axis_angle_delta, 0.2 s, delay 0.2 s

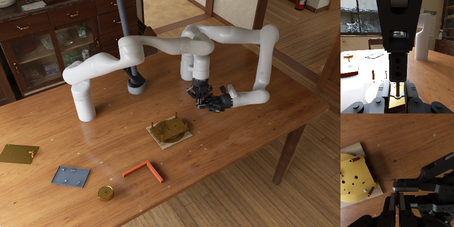R 423 133 172, 0 0 -100, 34 94 0, 4. L 431 151 134, -34 -94 1, -94 34 0, 20. Camera 1343 -610 1194, -61 39 -69, 53 85 0

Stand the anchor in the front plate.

right position: 0.0 0.0 0.0; gripper: 0.0
left position: 0.0 0.2 0.0; rotation: 0.89 0.37 0.26 0.1; gripper: 1.4
